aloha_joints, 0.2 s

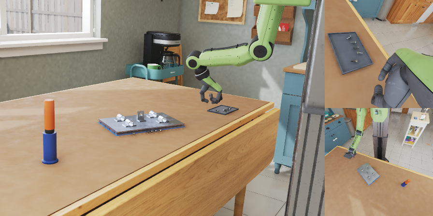R joints 2 17 77 -106 157, 316 -363 56, 13 -7 -99, -93 -34 -10, 4, tips 18 33 106, 18 61 108, 7 43 74, -10 40 66. Torso joints 877. Base. Camera -4 1319 466, 30 -92 -25, -95 -32 5
[0.033, 0.304, 1.341, -1.853, 2.744, 0.04, 0.018, 0.033, 0.106, 0.018, 0.061, 0.108, 0.007, 0.043, 0.074, -0.010, 0.040, 0.066, 0.877, 0.000, 0.000, 0.000]

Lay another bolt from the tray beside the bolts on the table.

[0.047, 0.377, 1.253, -1.838, 2.705, 0.04, 0.018, 0.033, 0.106, 0.018, 0.061, 0.108, 0.007, 0.043, 0.074, -0.010, 0.041, 0.065, 0.877, 0.000, 0.000, 0.000]
